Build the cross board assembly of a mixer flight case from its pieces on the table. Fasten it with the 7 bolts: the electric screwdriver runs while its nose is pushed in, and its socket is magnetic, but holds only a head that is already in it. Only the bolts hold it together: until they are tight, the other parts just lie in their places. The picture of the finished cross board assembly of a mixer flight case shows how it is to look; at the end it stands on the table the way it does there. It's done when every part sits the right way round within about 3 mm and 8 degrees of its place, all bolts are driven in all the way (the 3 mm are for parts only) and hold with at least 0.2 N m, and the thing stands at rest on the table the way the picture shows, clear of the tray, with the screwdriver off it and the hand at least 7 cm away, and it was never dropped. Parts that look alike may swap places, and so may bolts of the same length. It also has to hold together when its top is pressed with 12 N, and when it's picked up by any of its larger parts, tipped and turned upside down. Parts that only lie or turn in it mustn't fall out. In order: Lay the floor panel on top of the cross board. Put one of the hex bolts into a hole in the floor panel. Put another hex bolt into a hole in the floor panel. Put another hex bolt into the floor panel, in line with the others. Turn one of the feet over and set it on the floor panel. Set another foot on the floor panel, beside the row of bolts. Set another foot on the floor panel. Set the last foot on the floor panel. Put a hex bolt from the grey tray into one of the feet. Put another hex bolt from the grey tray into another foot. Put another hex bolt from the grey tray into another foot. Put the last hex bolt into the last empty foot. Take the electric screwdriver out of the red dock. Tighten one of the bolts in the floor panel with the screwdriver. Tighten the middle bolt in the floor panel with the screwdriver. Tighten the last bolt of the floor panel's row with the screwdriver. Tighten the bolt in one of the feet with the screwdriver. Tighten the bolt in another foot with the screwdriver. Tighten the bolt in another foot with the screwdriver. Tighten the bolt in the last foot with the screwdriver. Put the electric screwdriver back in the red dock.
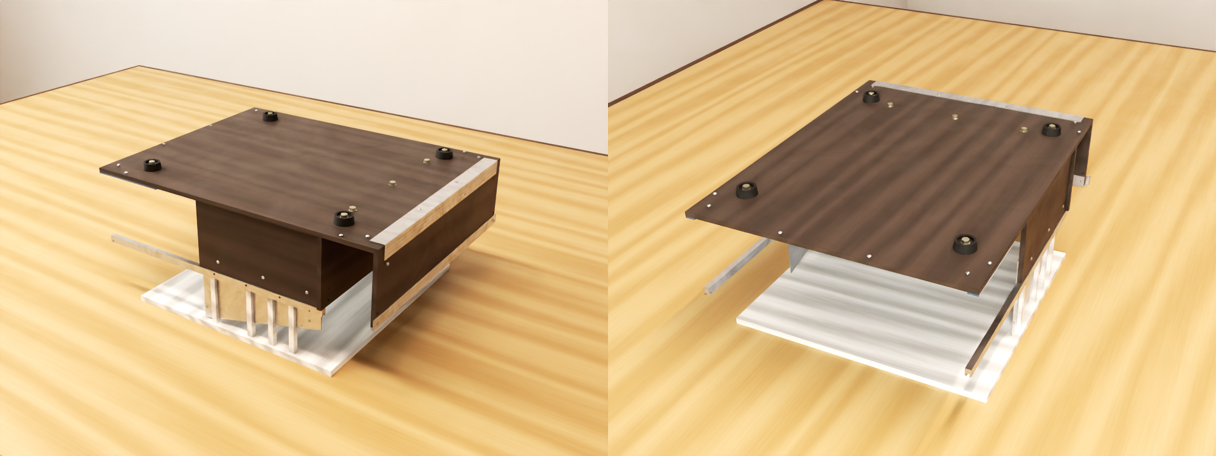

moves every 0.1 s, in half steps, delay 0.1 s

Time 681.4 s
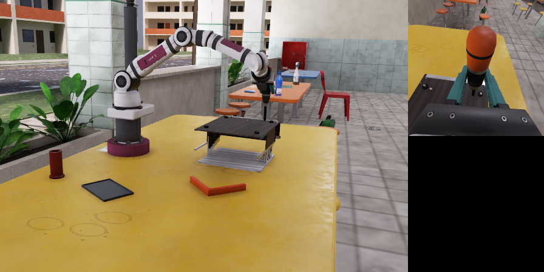C513 R564542628529549582594499467034

hold
hold
hold
hold
hold
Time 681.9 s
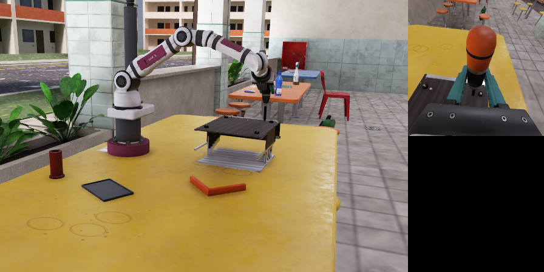C513 R564542628529549582594499467034

hold
hold
hold
R500502500
R500498500
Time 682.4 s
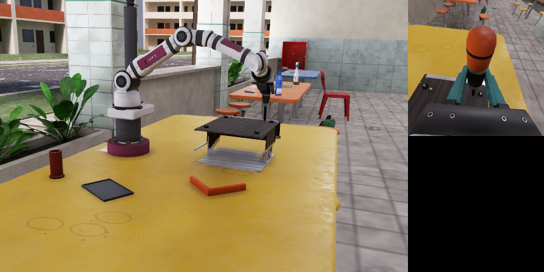C513 R564542628529549582594499467034

hold
hold
hold
hold
hold
